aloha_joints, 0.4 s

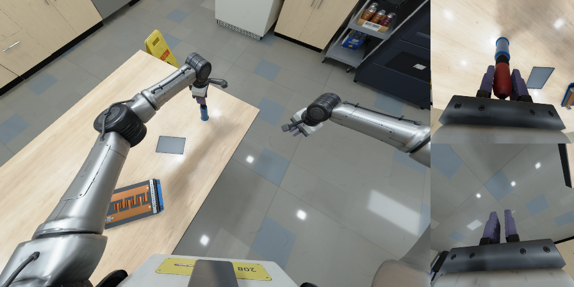R joints 91 55 -113 98 87 -67 -81, 519 -340 159, 0 0 -100, 83 56 0, 13. L joints 72 12 -75 56 69 -90 -58, 661 90 174, 0 1 -100, -99 16 0, 30. Torso joints 370. Base. Camera 216 3 733, 36 2 -93, 5 -100 0
[1.259, 0.209, -1.304, 0.975, 1.197, -1.564, -1.008, 0.32, 1.585, 0.955, -1.980, 1.703, 1.527, -1.175, -1.413, 0.14, 0.370, 0.000, 0.000, 0.000]

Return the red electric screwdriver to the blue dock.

[1.259, 0.210, -1.303, 0.976, 1.198, -1.566, -1.008, 0.55, 1.584, 0.955, -1.980, 1.704, 1.527, -1.175, -1.413, 0.14, 0.370, 0.000, 0.000, 0.000]
